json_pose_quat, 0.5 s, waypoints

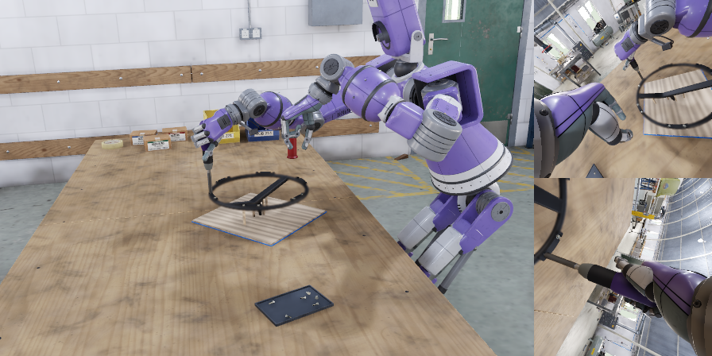R 776 33 257, 86 -31 -40, 32 95 -5, 0, tips 66 95 79, 21 39 86, 5 32 74, -11 25 56. L 492 229 281, 0 0 -100, -96 28 0, 11, tips 15 -28 125, 15 -65 125, 7 -43 74, -10 -40 66. Base. Camera 753 1546 646, -13 -94 -32, -99 15 -4
{"right": {"position": [0.776, 0.033, 0.257], "rotation": [0.536, 0.124, 0.828, -0.110], "gripper": 0.000, "thumb": [0.066, 0.095, 0.079], "index": [0.021, 0.039, 0.086], "middle": [0.005, 0.032, 0.074], "ring": [-0.011, 0.025, 0.056]}, "left": {"position": [0.492, 0.229, 0.281], "rotation": [0.002, -0.602, 0.799, 0.000], "gripper": 0.011, "thumb": [0.015, -0.028, 0.125], "index": [0.015, -0.065, 0.125], "middle": [0.007, -0.043, 0.074], "ring": [-0.010, -0.040, 0.066]}, "base": [0.000, 0.000, 0.000]}

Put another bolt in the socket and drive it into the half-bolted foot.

{"right": {"position": [0.776, 0.033, 0.252], "rotation": [0.538, 0.124, 0.826, -0.112], "thumb": [0.064, 0.096, 0.080], "index": [0.021, 0.039, 0.079], "middle": [0.006, 0.034, 0.066], "ring": [-0.011, 0.029, 0.051]}, "left": {"position": [0.493, 0.229, 0.281]}}
